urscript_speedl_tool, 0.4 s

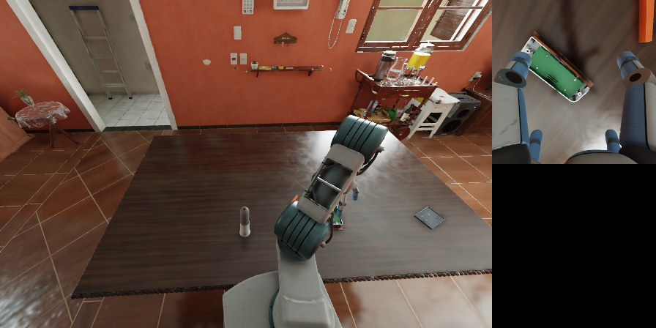R 423 718 521, 1 100 1, 12 -1 99, 160, tips 0 -93 158, 94 0 157, 0 94 158, -94 0 157. Base. Head -11 44. Camera 807, 0 70 72, 100 0 0

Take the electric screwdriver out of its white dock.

speedl(in_tool([0.078, 0.048, -0.029, 0.00, 0.01, 0.15]), a=5)
rq_move(1)
set_thumb([0.000, 0.000, 0.000])
set_index([0.000, 0.000, 0.000])
set_middle([0.000, 0.000, 0.000])
set_ring([0.000, 0.000, 0.000])
set_base([0.000, 0.000, 0.000])
set_head([0.00, 0.00])
